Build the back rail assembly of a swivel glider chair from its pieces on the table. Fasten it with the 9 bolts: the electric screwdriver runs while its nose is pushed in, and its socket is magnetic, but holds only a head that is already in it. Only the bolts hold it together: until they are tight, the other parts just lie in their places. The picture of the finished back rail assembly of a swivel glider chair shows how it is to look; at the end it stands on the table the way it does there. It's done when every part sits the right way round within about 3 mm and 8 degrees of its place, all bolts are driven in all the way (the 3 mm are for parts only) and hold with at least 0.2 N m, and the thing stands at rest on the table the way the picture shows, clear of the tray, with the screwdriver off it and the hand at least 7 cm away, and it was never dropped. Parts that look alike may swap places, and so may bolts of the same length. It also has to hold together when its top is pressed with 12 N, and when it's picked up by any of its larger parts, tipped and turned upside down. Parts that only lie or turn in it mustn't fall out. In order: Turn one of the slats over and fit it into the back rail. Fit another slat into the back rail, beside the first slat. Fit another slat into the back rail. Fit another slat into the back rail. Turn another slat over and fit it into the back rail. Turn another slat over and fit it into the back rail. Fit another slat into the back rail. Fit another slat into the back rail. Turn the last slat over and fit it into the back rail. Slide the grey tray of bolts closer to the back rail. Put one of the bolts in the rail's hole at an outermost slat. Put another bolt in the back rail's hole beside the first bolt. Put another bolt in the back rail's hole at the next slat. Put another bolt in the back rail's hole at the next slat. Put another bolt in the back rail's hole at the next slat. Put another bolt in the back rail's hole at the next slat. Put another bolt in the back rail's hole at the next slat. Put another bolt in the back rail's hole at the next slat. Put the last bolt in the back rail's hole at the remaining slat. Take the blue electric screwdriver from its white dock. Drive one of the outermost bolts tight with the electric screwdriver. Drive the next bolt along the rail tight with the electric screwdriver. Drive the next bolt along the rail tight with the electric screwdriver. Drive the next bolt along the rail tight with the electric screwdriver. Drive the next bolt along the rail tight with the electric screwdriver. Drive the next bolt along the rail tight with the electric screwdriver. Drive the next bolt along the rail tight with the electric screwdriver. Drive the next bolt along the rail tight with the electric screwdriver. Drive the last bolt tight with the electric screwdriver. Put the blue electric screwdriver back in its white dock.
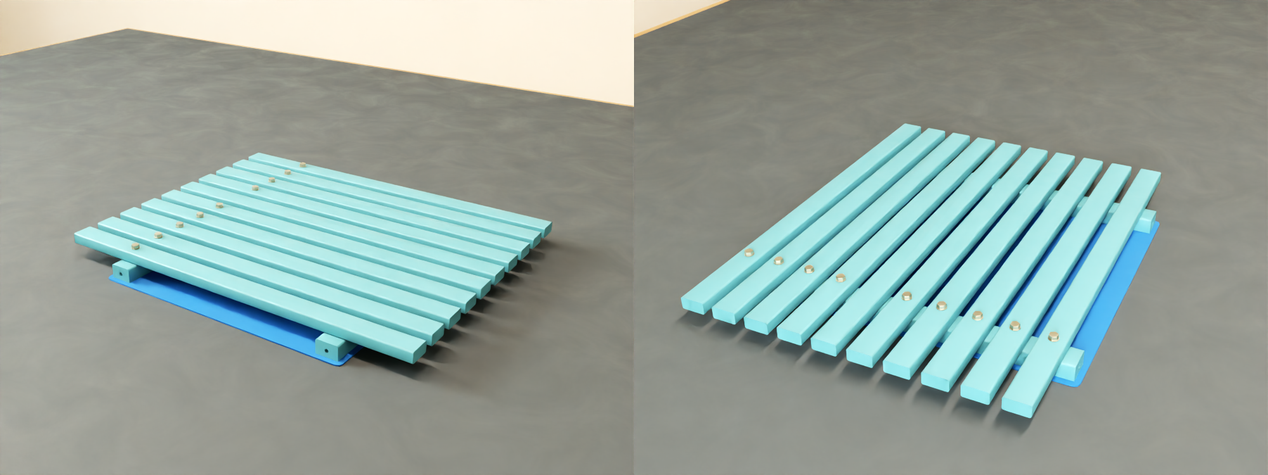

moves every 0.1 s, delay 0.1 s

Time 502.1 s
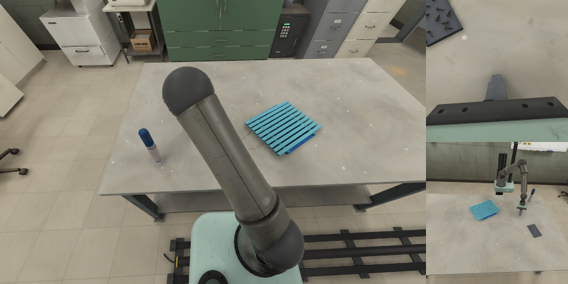C555 R481669412507582557599502486000e487556318

R517501479
R517500479
R516500479
R515500479
R515499479
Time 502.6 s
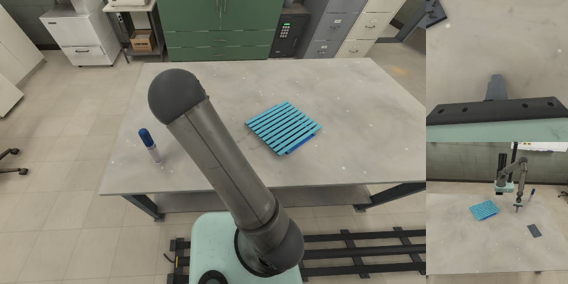C555 R491669401507582557599502486000e484552310

R515499479
R516500479
R517501479
R518500479
R517500480
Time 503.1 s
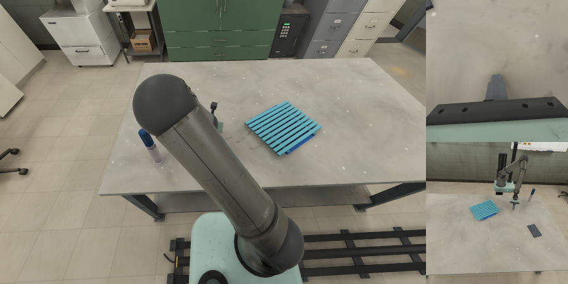C555 R499669389507582556599501486000e480550302

R516501480
R516501480e492501490
R516500480
R514500481
R512501484
